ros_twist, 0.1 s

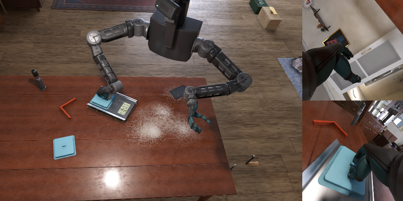R 451 -345 46, 0 -5 -100, -8 -100 5, 7, tips 17 31 106, 18 63 107, 7 43 73, -10 40 66. L 582 386 361, 42 91 -1, -91 42 0, 75, tips 15 -2 125, 21 -92 126, 4 -92 126, -13 -93 122. Base. Camera 1301 267 1419, -58 -16 -80, -37 93 8

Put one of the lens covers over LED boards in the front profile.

right_twist: {linear: {x: 0.000, y: 0.000, z: 0.000}, angular: {x: 0.00, y: 0.00, z: 0.00}}
right_gripper: {position: 0.004}
right_thumb: {thumb_x: -0.003, thumb_y: 0.034, thumb_z: -0.007}
right_index: {index_x: -0.007, index_y: -0.042, index_z: 0.000}
right_middle: {middle_x: 0.000, middle_y: 0.000, middle_z: 0.000}
right_ring: {ring_x: 0.000, ring_y: 0.000, ring_z: 0.000}
left_twist: {linear: {x: 0.000, y: 0.000, z: 0.000}, angular: {x: 0.00, y: 0.00, z: 0.00}}
left_gripper: {position: 0.075}
left_thumb: {thumb_x: 0.000, thumb_y: 0.000, thumb_z: 0.000}
left_index: {index_x: 0.000, index_y: 0.000, index_z: 0.000}
left_middle: {middle_x: 0.000, middle_y: 0.000, middle_z: 0.000}
left_ring: {ring_x: 0.000, ring_y: 0.000, ring_z: 0.000}
cmd_vel: {linear: {x: 0.000, y: 0.000}, angular: {z: 0.00}}
